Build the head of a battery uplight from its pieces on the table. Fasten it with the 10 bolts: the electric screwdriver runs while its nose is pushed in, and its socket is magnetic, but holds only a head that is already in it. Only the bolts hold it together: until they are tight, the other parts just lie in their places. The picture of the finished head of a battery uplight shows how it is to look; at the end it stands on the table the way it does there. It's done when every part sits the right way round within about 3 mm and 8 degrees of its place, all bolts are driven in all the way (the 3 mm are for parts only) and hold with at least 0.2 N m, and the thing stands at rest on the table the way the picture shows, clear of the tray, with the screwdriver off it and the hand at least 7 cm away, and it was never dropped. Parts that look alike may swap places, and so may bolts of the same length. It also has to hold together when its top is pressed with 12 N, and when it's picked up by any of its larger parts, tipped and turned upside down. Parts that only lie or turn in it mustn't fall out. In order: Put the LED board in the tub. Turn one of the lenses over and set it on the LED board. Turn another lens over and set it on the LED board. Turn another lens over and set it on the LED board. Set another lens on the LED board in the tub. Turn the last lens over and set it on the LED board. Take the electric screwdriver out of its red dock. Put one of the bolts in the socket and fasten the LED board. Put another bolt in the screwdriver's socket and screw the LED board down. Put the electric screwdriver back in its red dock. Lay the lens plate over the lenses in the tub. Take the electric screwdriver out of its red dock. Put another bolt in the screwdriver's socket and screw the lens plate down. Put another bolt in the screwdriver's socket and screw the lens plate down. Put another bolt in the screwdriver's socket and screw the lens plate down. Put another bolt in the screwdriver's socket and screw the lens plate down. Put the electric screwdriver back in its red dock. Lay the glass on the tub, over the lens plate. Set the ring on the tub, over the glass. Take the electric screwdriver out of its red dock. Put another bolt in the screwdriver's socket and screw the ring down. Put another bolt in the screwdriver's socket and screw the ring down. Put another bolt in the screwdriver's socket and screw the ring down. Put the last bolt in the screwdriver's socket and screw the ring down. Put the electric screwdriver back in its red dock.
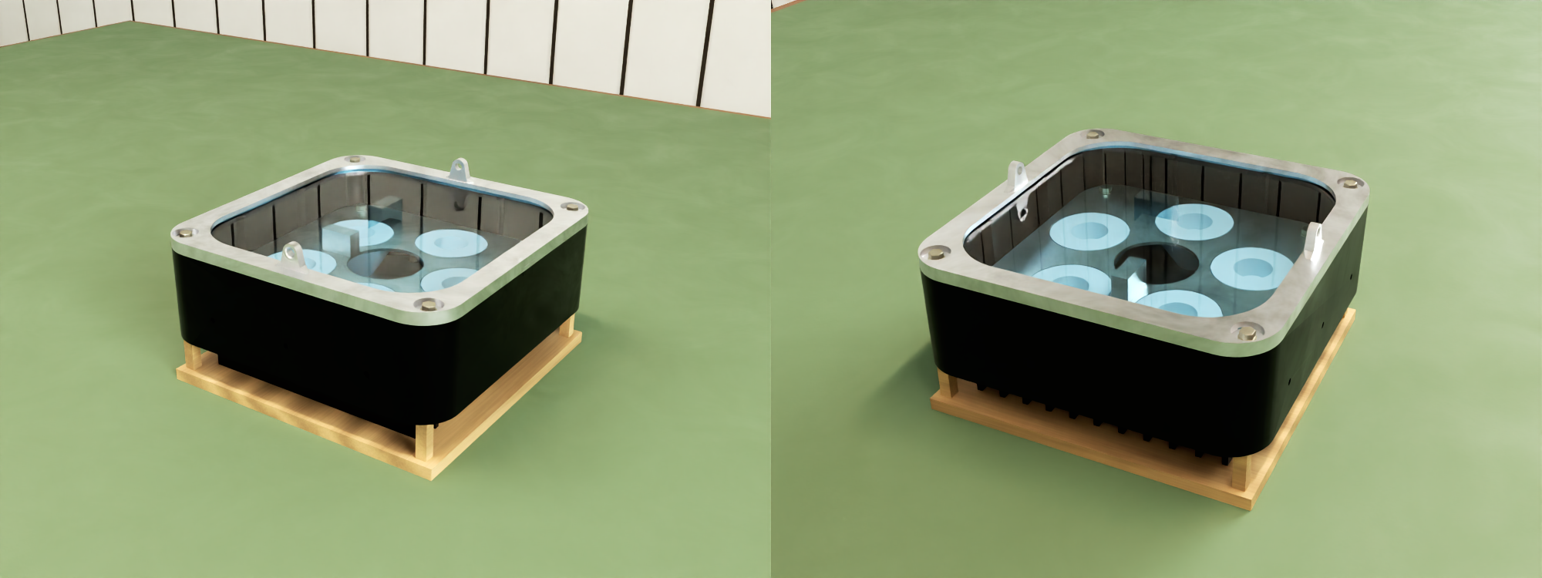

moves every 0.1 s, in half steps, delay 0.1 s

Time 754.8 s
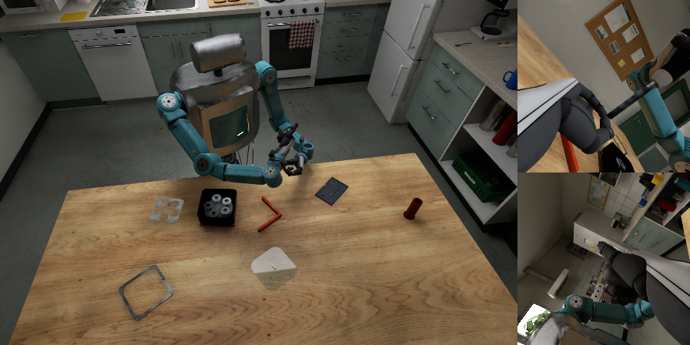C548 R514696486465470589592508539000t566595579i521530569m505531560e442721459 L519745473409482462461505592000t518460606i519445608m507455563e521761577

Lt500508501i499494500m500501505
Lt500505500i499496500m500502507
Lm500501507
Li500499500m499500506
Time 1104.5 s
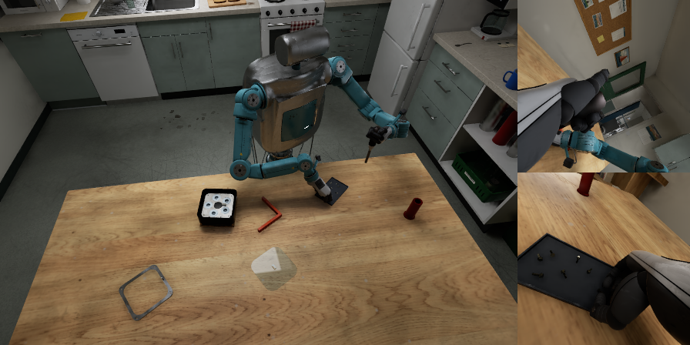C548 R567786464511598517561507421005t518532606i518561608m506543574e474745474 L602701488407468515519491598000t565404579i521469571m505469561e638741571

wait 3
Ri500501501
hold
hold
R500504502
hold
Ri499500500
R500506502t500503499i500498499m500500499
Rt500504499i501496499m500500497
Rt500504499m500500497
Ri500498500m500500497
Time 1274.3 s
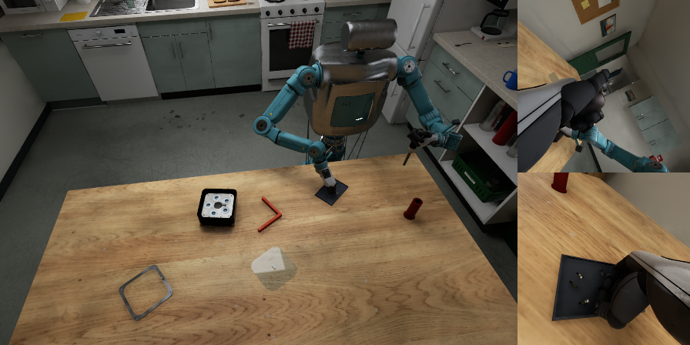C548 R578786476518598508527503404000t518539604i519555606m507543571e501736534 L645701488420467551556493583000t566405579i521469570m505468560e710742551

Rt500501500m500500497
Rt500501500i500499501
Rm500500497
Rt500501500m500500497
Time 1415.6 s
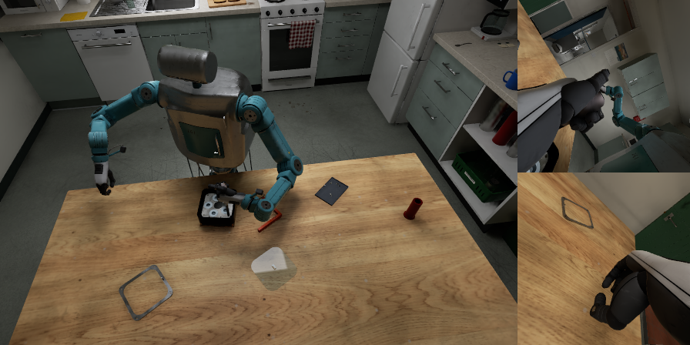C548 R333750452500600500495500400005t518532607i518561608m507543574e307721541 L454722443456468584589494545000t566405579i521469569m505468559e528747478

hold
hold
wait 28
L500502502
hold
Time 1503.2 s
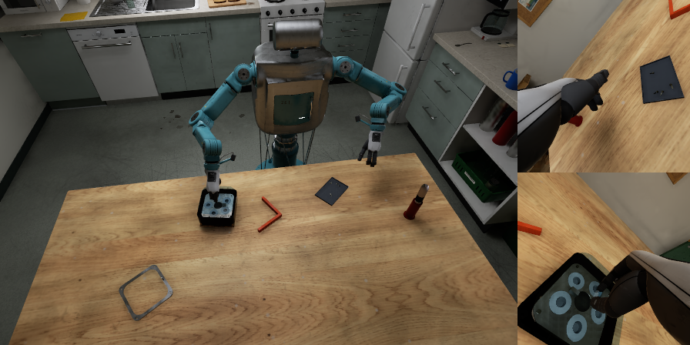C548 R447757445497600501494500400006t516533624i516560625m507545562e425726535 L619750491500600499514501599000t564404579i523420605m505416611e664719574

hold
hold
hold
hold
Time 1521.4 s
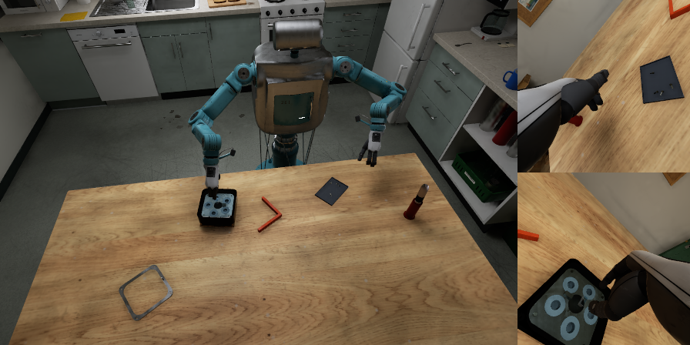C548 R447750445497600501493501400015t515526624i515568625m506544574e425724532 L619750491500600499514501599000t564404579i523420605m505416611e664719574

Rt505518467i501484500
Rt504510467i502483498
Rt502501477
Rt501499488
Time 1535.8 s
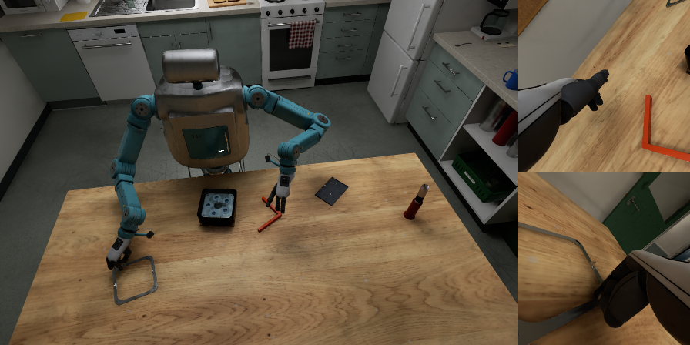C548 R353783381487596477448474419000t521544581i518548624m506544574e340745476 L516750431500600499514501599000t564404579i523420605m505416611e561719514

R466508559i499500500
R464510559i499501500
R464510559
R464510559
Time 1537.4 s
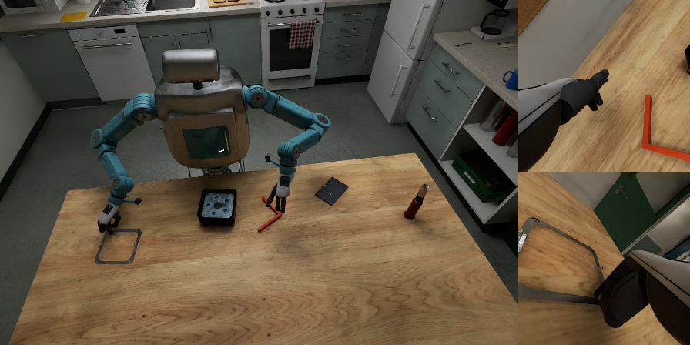C548 R331783420487597477448474419000t521544581i517548624m506544574e312733512 L516750431500600499514501599000t564404579i523420605m505416611e561719514

hold
Re649644569
hold
hold
R497506505
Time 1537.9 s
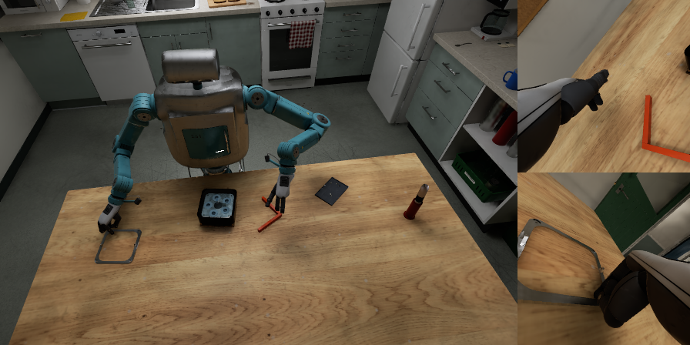C548 R332783420488597478447475419000t521544581i517546624m506544574e327748519 L516750431500600499514501599000t564404579i523420605m505416611e561719513

R499502498i500501500
R503490495
R504474491
R504456491i500502501
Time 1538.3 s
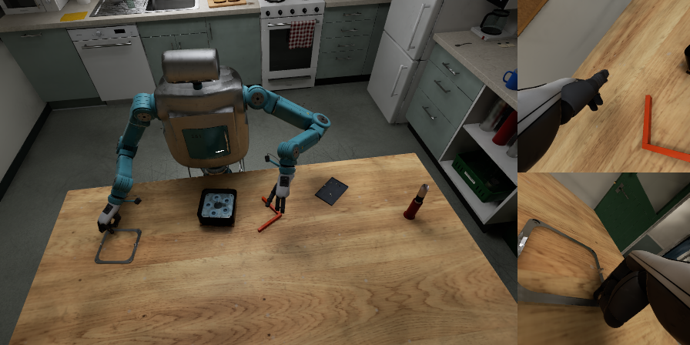C548 R332781420487597478448475419000t521544581i518545623m506544574e330751520 L516750431500600499514501599000t564404579i523420605m505416611e561719513

R503448495i499504502
R500458498i500502501
R500474500i499502501
R500486500
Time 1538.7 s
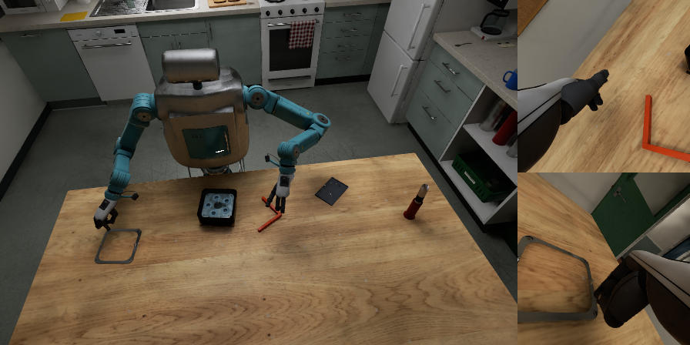C548 R332772419487597478448475419000t521544581i518547624m506544574e329750516 L516750431500600499514501599000t564404579i523420605m505416611e561719513

hold
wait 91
Lt500501501
Lt509514509i499496508m500507498
Lt510544528i496488517m500521492
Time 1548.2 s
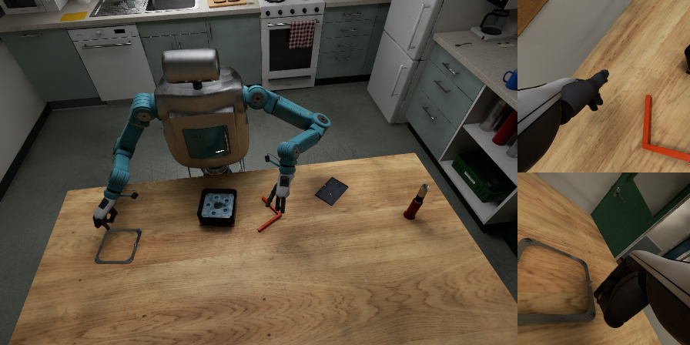C548 R332771419487597478448475419000t521544581i517546624m506544574e328749516 L516750431500600499514501599000t565405580i523419606m505416611e561719514

Lt489573541i494480517m500532480
Lt449589534i494482509m501531470
Lt444567517m501519474
Lt465534503i498497500
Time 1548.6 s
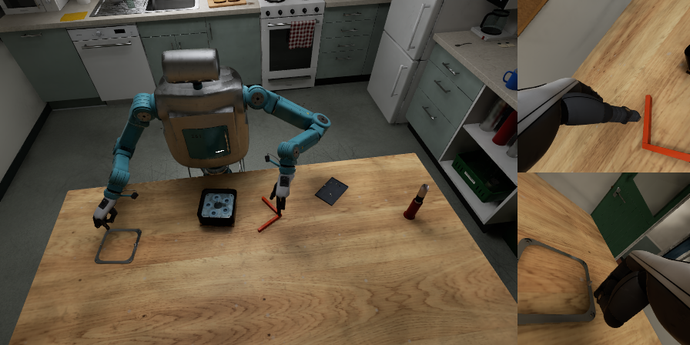C548 R332771418487597478448475419000t521544581i517546624m506544574e328749516 L516750431500600499514501599049t544488626i516396624m505452586e561719514

Lt489516497m501503493
Lt493506498
Li500499500
hold
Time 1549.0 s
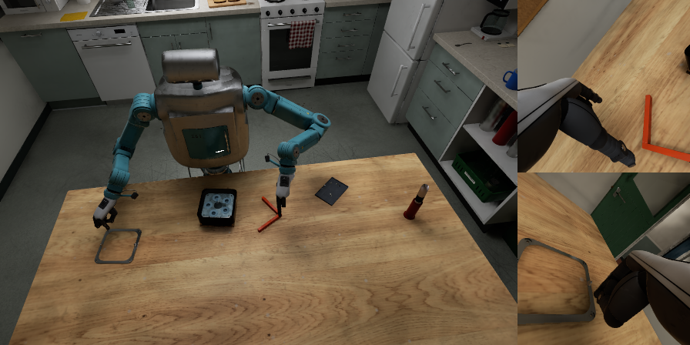C548 R332771419487597478448475419000t521544581i517546624m506544574e328749516 L516750431500600499514501599070t519511623i515396624m506456575e561719514

Rt500501506i499509502 Lt498501500
Rt498494527i497527505
Rt496471542i497540504
Rt495452535i499547499
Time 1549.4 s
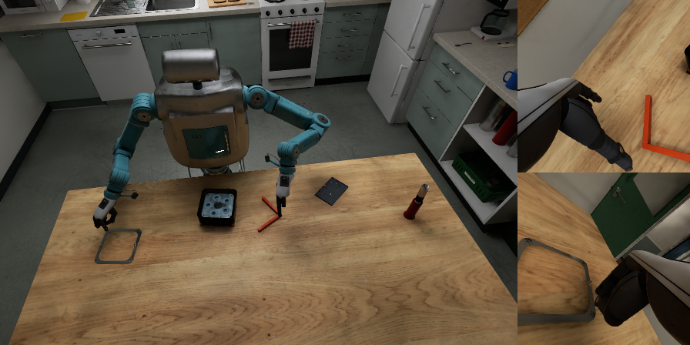C548 R332771418487597478448475419000t520542598i515562628m506544574e328749516 L516750431500600499514501599072t516513623i515394624m506457575e561719514

Rt496451515i500536495
Rt499472501
Rt499487498
Rt500494499
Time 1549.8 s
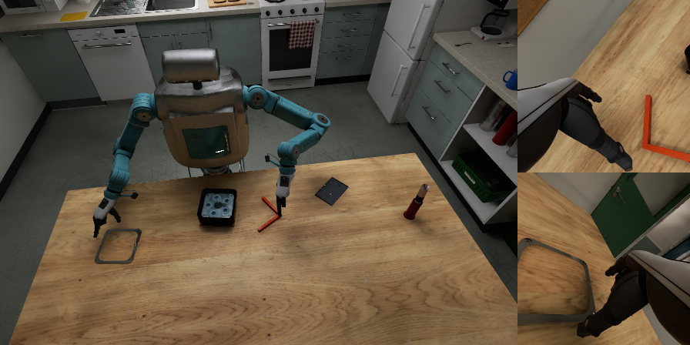C548 R332771419487597478448475419067t516492624i515604624m506544574e328749516 L516750431500600499514501599072t515512623i515394624m506457575e561719514

hold
Rt500499500
B500497498
B501488494
B502474487
B502461481
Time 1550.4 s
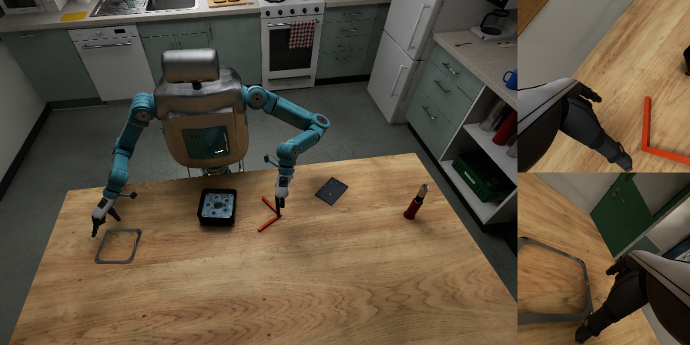C548 R330770419486597478447474419072t515488623i515606624m506544574e326749516 L513750430500600499515501599072t515512623i515394624m506457575e558719512

B502451475
B502445472
B502441470
B502441470
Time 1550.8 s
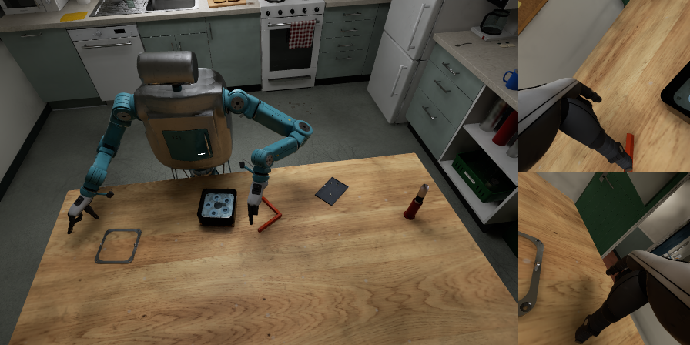C548 R300771424485597479441475423072t515488623i515606624m506544574e304749521 L484750421500600499522501598072t515512623i515394624m506457575e535719500

B503444471
B503449474
B502458479
B501469484
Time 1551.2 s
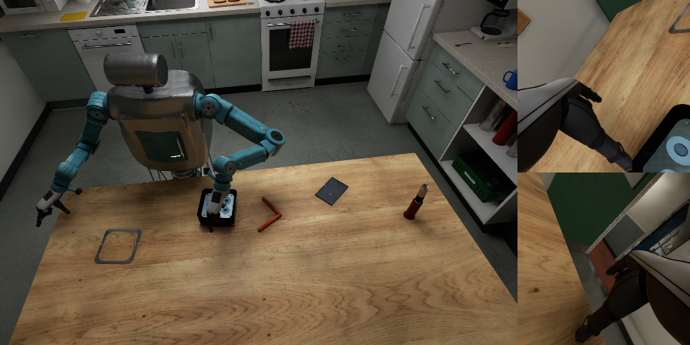C548 R265771432483597481434475429072t515488623i515606624m506544574e277749529 L448750413500600499531501595072t515512623i515394624m506457575e506719487

B501482490
hold
hold
hold
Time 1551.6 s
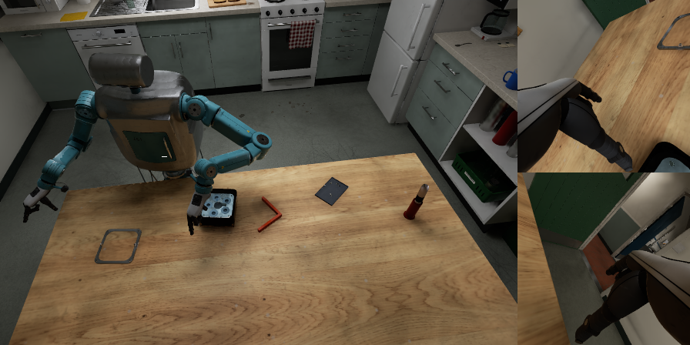C548 R252771436483597481432475431072t515488623i515606624m506544574e268749532 L434750411500600499534501594072t515512623i515394624m506457575e495719483

hold
hold
hold
hold
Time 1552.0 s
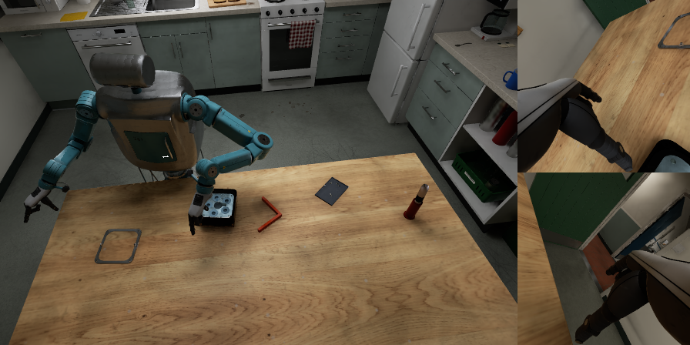C548 R253771436483597481432475431072t515488623i515606624m506544574e268749532 L435750411500600499534501594072t515512623i515394624m506457575e495719483

hold
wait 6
Rt500503501i501499500 Lt500497501i500506502
R507500498500494500500 L490502499500504500500
R516500494500484498500t500512503i500490503m500500499 L478506498500512500500t500493502i500510503m500500499
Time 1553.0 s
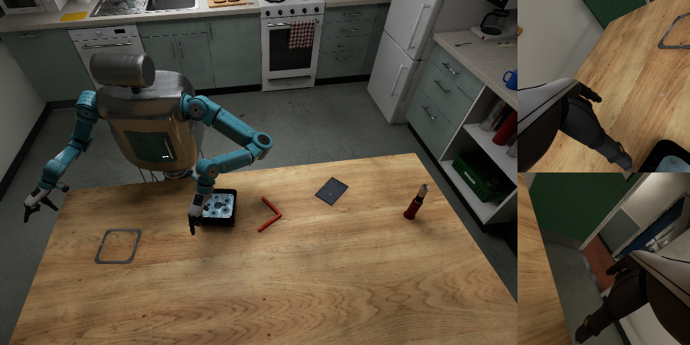C548 R252771436483597481432475431072t515488623i515605624m506544574e268749532 L435750411500600499534501594071t515512623i515396624m506457575e495719483

R530500487502470499500t500520503i500481504m500500497 L456512495500522500500t500485503i500516503m500500497
R544498480505456497500t500527502i500474504 L433518489500532500500t500475503i500525502
R556498475505446497500t501524500i501477502m500500497 L419524487500538500500t500476503i501523501m500500497
R563498473505442497500t501522498i501479499m500500497 L412526488500542500500t500477500i501521497m500500497
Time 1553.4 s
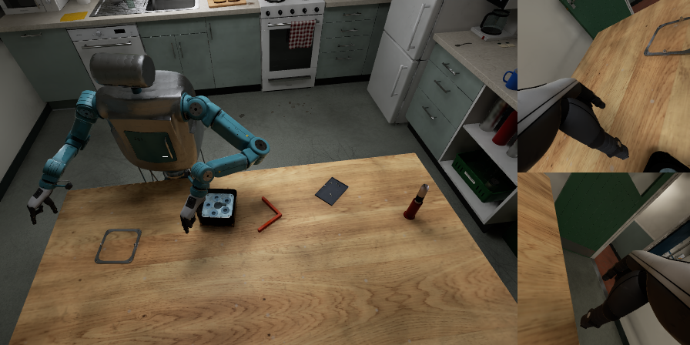C548 R259771433488597480448477418042t515508627i515586628m506544572e264746533 L425753410500600499548501588045t516496627i515415628m506456572e490723478

R565500473507442498500t501511498i501489498m500500497 L410524489500544500500t499512498i499490498m500500499
R565500473507442498500t499508498i499495497m500499504 L412522490500544500500t500512497i499495498m500500504
R563500471507440498500t499498499i499501498m500499504 L412524488500544502500t500520497
R563498471507440498500t499499500i499501499 L412526488500544502500t500505498i500504499
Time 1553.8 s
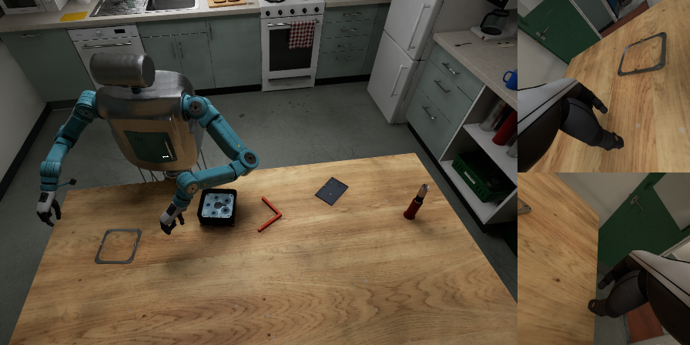C548 R273771427497598482487482403012t516528625i516567626m506544570e256739528 L406758408500600500574500568037t515491627i515422626m507457571e478730468

R561498472506442500500t499493500i499505500m500501502 L410526487500542500500t500496499i500506500
R561500472506442500500t500498500i500502500 L410526489500542500500t500490500i500507500
R563502473506440500500t500493500i500506500 L409526491500544502500t500489500i500508500
R565500473506440501500t500499500i500500499 L413526492498544501500t500489500i500507500
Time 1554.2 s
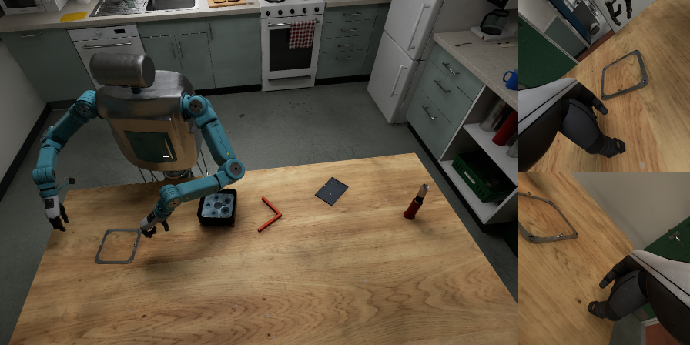C548 R286771421504599488530487406018t515524624i515570626m506544574e250732516 L387764406500600500592500540034t515492625i515429626m507457574e463732458

R567500472504440501500t500499500i500501500 L415524493498542501500t500489500i500506500
R565498471503442503500t500502500 L419522494500540500500t500489500i500506500
R565498473505442503500t500504500i500496500 L436518494500532500500t500488500i500505500
R565496473505442505500t500505500 L458512495498520500500t500490499i500503499
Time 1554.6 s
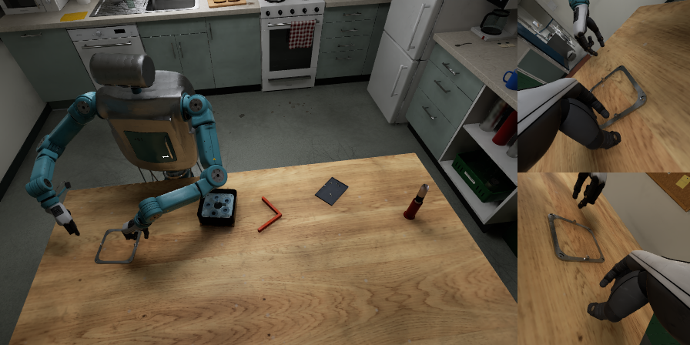C548 R300771415506600494568491427021t515522624i515572625m506544574e254733500 L368769405500600500600500509017t515478625i515437626m507457574e445731450

R565496471503442505500t500505500i500495500 L478506496500510502500t501491498i502511497m500500499
R564496469503442505500t500504500i500496500 L492500498500504502500t501484494i503518493m500500497
R563498471501442504500t500504500i500496500 Lt501483493i503519492
R562498475500444506500t500504500i500496500 Lt501489496i502510496m500500497
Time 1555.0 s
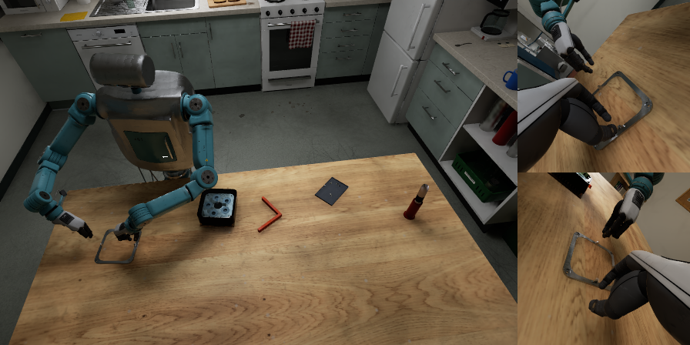C548 R314770409504600499593496463013t515528624i516567625m506544574e265732482 L362771404499600500600501499000t516465623i517449623m507456573e438730448

R550498482500456506500t500504500i500496500 Lt501494498i501505498m500500497
R535498486499470504500t500501500 Lt501495499i501504499m500500497
R517500492500484502500t500507498i500493498m500500499 L500500502t499508503i498488504m499500500
Rt501515495i502486495m500500497 Lt499505503m500499503
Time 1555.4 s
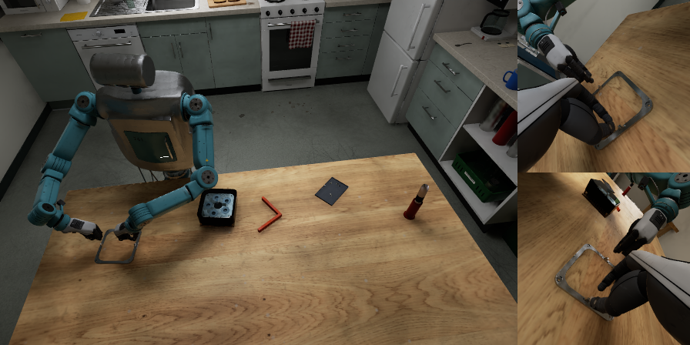C548 R325770404500600500600500496006t516532624i516562625m506544574e277729468 L362771404499600499600501499000t516462622i518451622m507456569e438730448

Rt501517494i502485494 Lm500500505
R500500500t501510497i502491497m500500497
Rt501505499i501496499m500500497
Rt500504499m500500497
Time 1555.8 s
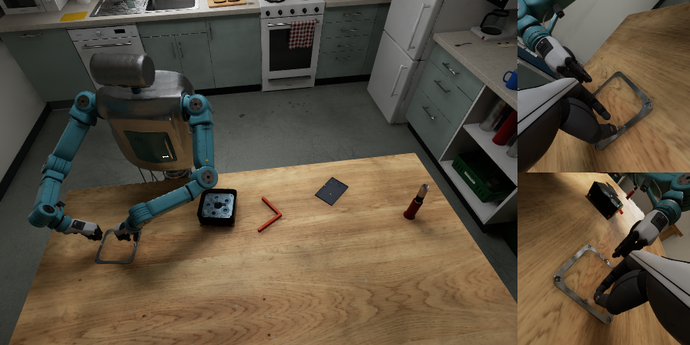C548 R325770404500600500600500499000t516542621i517553622m507544571e278728467 L362771404499600499600501499004t515467624i516440626m506456573e438730448

Rt499491503i498507503m500499504
Rm500499504
hold
Rm500500502
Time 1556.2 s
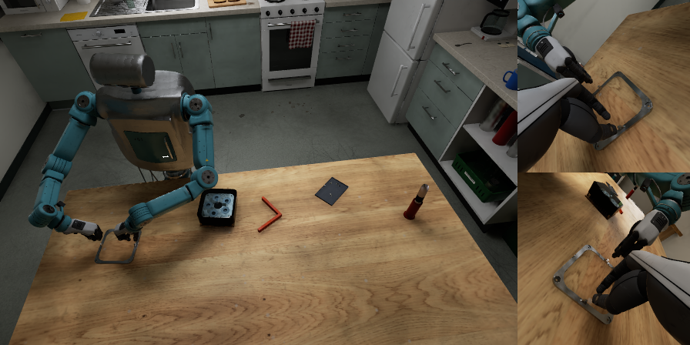C548 R325770404500600500600500498000t515536624i516558625m507543573e278728467 L362771404499600499600501499004t515467625i516440626m506456574e438730448

Rt500499500i500501500
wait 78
R500502500 L500502500
R500508500 L498506500
R500516500 L499514498
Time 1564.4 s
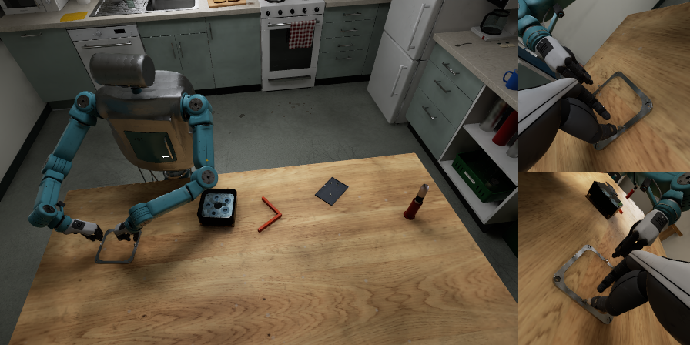C548 R325770404500600500600500498004t515533625i516560625m507543575e278728467 L362771404499600499600501499004t515467625i516440626m506456574e438730448

R498526500 L499520498500502498500
R498530500 L499524498
R500530500 L496524499
R500526500 L498524500
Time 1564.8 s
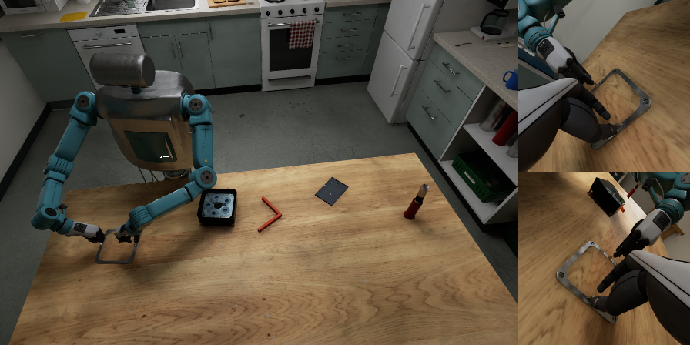C548 R325775404500600500600500498004t515533625i516560625m507543575e279730468 L362775404500600500600500498004t515467625i516440626m506456574e436731449

R501522502 L500522500
R501516502 L500518500
R500510500 L500510500
R500506498 L500506500
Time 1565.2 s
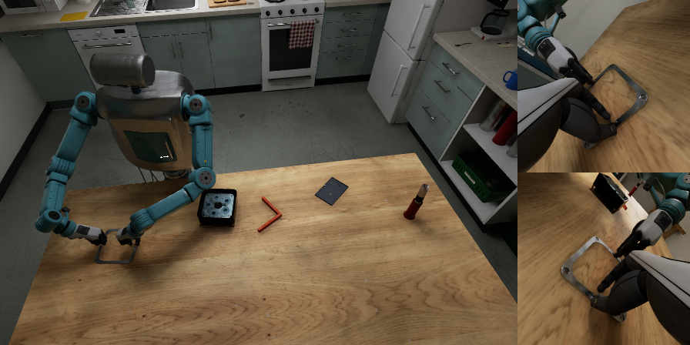C548 R325780404500600500600500498004t515533625i516560625m507543575e280732468 L361780404500600500600500498004t515467625i516440626m506456574e435732450

hold
hold
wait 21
R498498500
Rt500505500i500496500 L500502500t500494500i500506500
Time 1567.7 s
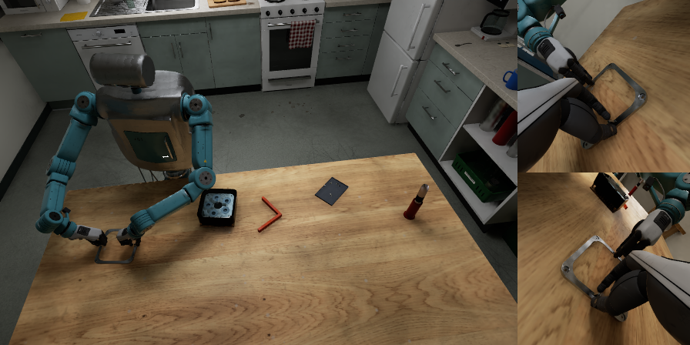C548 R325781404500600500600500498004t515533625i516560625m507543575e281732468 L361780404500600500600500498004t515467625i516440626m506456574e435733450

Rt500506500i500495500
Rt500506500i501495500 Lt500494500i501507500
Rt500505500i501494500 Lt500494500i501506499
Ri501495500 Lt501498499i501504499
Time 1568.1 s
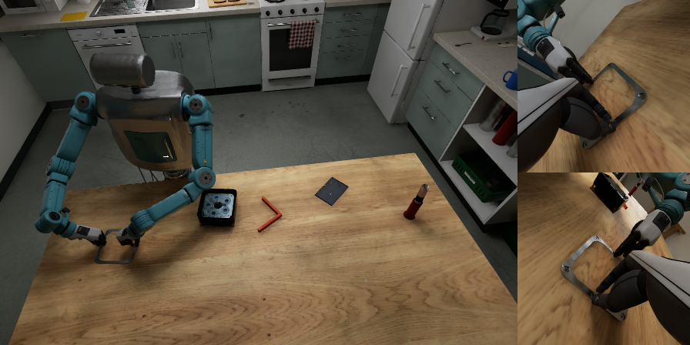C548 R325780404500600500600500498000t515538625i516556626m507543575e280732468 L361781404500600500600500498000t515462625i516445626m506456574e435733450

Rt500504498i500496498m500500499 Lt501494497i501507497m500500499
Rt501508496i501493496m500500497 Lt501490496i501510496m500500497
Rt501510496i501492496
Rt501511497i502491496m500500497 Li502509497m500500497
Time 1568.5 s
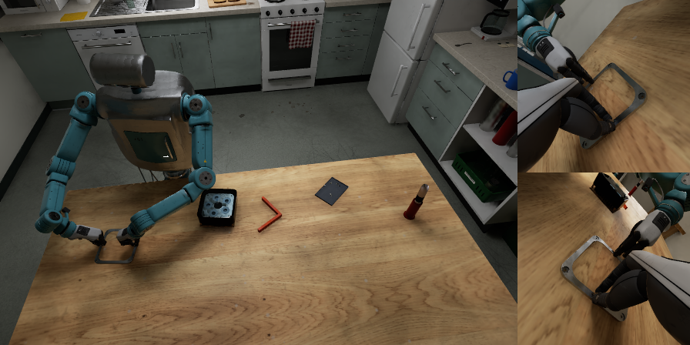C548 R325780404500600500600500498000t515539624i516554626m507543573e280732468 L361781404500600500600500498000t515461624i516447626m506456573e435733450

Rt501511497i502490497m500500497 Lm500500497
Ri502489497m500500497 Lm500500497
Rm500500497 Lm500500497
Rm500500497 Lm500500497
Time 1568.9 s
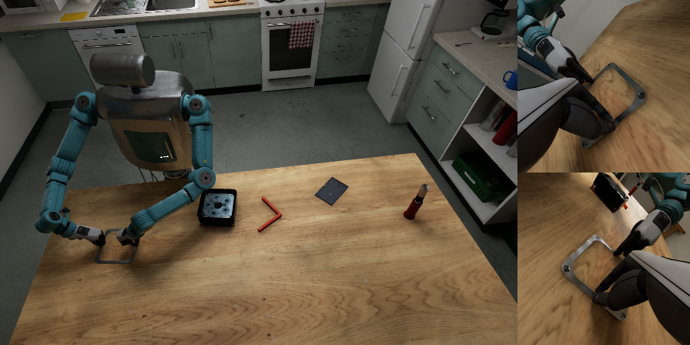C548 R325780404500600500600500498000t515540624i517554626m507543569e280732468 L361781404500600500600500498000t515461624i517447626m506456569e435733450

Rm500500497 Lm500500497
Rm500500497 Lm500500497
Rm500500497 Lm500500497
Rm500501498 Lm500499498
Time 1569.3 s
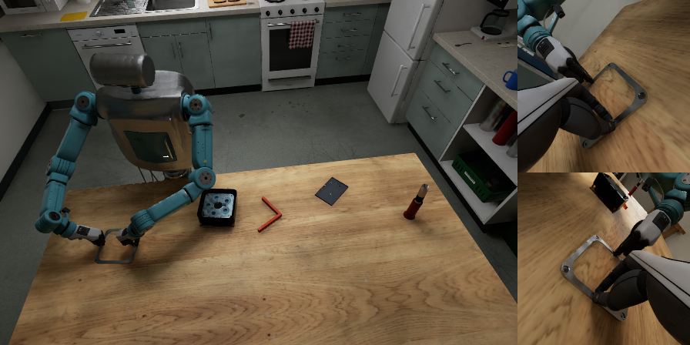C548 R325780404500600500600500498000t515540624i517554626m507543566e280732468 L361781404500600500600500498000t515461624i517447626m506456565e435733450

Rm500501498
Rm500501499 Lt501491497
Rm500501499
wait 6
R500498500 L500498500
R500492500 L500494500
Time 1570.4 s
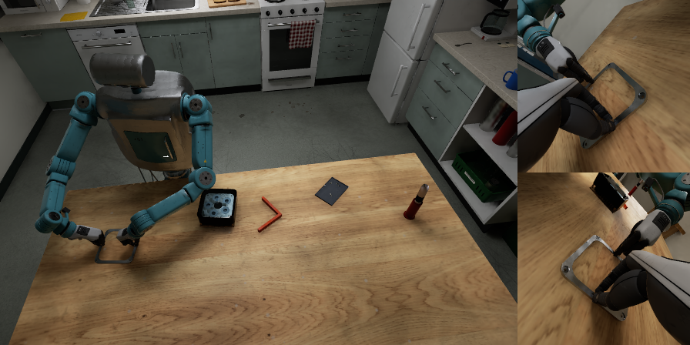C548 R325780404500600500600500498000t515540624i517554626m507545563e280732468 L361781404500600500600500498000t516461624i517447626m506455563e435733450

R500484500 L500484500
R500474500 L500472500
R500458500 L500456500
R500444500 L500444500
